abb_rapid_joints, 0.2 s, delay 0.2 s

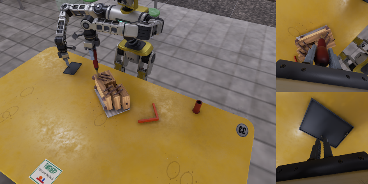R joints 60 82 -84 109 -102 69 -118, 346 -403 47, 0 0 -100, 55 84 0, 10. L joints 110 11 -91 80 -71 95 -1, 447 -5 326, 2 -1 -100, -94 -34 -1, 34. Torso joints 399. Base. Camera 1148 668 1008, -60 -32 -73, -47 88 0
T_ROB_R: MoveAbsJ [59.9,82.2,-84.1,109.2,-102.4,68.8,-117.7], vmax, fine, tool0;
T_ROB_R: g_MoveTo 9.8;
T_ROB_L: MoveAbsJ [110.3,11.0,-90.7,79.6,-71.1,95.3,-0.6], vmax, fine, tool0;
T_ROB_L: g_MoveTo 34.3;
Set_torso [398.8];
Set_base [0.0,0.0,0.0];

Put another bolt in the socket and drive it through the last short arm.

T_ROB_R: MoveAbsJ [56.7,80.8,-85.9,108.4,-105.3,64.5,-115.9], vmax, fine, tool0;
T_ROB_R: g_MoveTo 9.9;
T_ROB_L: MoveAbsJ [109.4,11.0,-91.1,79.9,-71.6,94.4,-0.5], vmax, fine, tool0;
T_ROB_L: g_MoveTo 0.3;
Set_base [0.1,0.0,0.0];
